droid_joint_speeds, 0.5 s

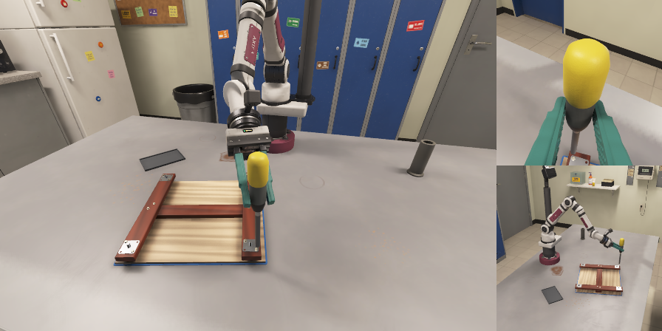R joints 2 36 109 121 37 21, 572 82 182, 77 38 -51, 44 -90 0, 29. Camera 867 158 434, -81 -26 -52, -29 96 -2

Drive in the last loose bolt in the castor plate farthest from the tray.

[0.10, 0.07, 0.02, -0.11, 0.19, 0.02, 1.00]
